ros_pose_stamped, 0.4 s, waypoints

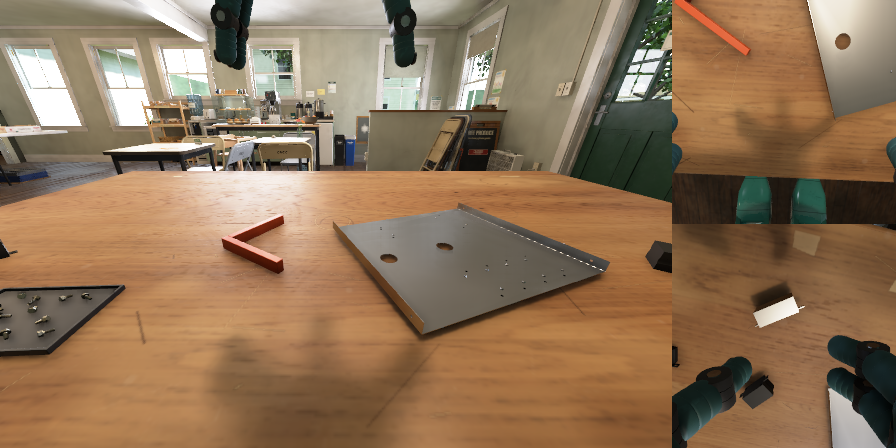R 349 -483 195, 0 1 -100, -27 96 1, 48, tips 0 -29 147, 12 36 149, -12 36 149. L 439 16 260, 0 0 -100, 0 -100 0, 126, tips 0 75 145, 12 -74 147, -12 -74 147. Base. Head 0 24. Camera 191 0 205, 91 0 -41, 0 -100 0
right_pose: {position: {x: 0.3487, y: -0.4827, z: 0.1954}, orientation: {x: 0.134, y: -0.991, z: -0.005, w: 0.001}}
right_gripper: {position: 0.0481}
right_thumb: {thumb_x: 0.0000, thumb_y: -0.0294, thumb_z: 0.1470}
right_index: {index_x: 0.0115, index_y: 0.0359, index_z: 0.1493}
right_middle: {middle_x: -0.0115, middle_y: 0.0359, middle_z: 0.1493}
left_pose: {position: {x: 0.4390, y: 0.0161, z: 0.2597}, orientation: {x: -1.000, y: 0.000, z: 0.002, w: 0.000}}
left_gripper: {position: 0.1261}
left_thumb: {thumb_x: 0.0000, thumb_y: 0.0751, thumb_z: 0.1454}
left_index: {index_x: 0.0115, index_y: -0.0741, index_z: 0.1465}
left_middle: {middle_x: -0.0115, middle_y: -0.0741, middle_z: 0.1465}
base: {forward: 0.0000, left: 0.0000, turn_left: 0.000}
head: {pan: 0.000, tilt: 0.420}

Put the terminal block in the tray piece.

right_pose: {position: {x: 0.3387, y: -0.5715, z: 0.1575}, orientation: {x: 0.218, y: -0.976, z: 0.000, w: 0.000}}
right_gripper: {position: 0.0534}
right_thumb: {thumb_x: 0.0000, thumb_y: -0.0382, thumb_z: 0.1453}
right_index: {index_x: 0.0115, index_y: 0.0373, index_z: 0.1461}
right_middle: {middle_x: -0.0115, middle_y: 0.0373, middle_z: 0.1461}
left_pose: {position: {x: 0.4392, y: 0.0160, z: 0.2596}, orientation: {x: -1.000, y: 0.000, z: 0.002, w: 0.001}}
head: {pan: 0.000, tilt: 0.422}
